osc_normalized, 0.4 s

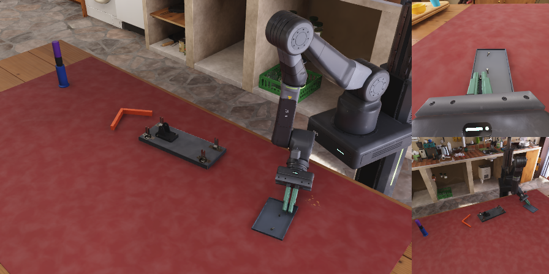R 493 176 18, 64 56 -53, 66 -75 0, 6. Base. Camera 1177 883 971, -40 -71 -59, -87 49 0

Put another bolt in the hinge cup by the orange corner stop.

[-0.012, -0.015, 0.037, 0.000, 0.000, 0.000, 1.00, 0.000, 0.000, 0.000]
